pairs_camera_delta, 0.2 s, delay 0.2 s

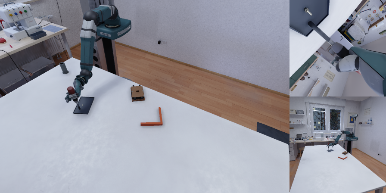R -471 13 880, -75 46 -48, 67 50 -56, 0, tips 35 65 102, 20 40 65, 6 40 63. Base. Camera 780, 2 -70 -71

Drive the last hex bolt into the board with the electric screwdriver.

position x=-10 y=+1 z=-3 rotation rx=+0.0 ry=+0.4 rz=+0.4 thumb thumb_x=+0 thumb_y=+1 thumb_z=+0 index index_x=+2 index_y=+9 index_z=-5 middle middle_x=+0 middle_y=+6 middle_z=-5 | base forward=+0 left=+0 turn_left=+0.0
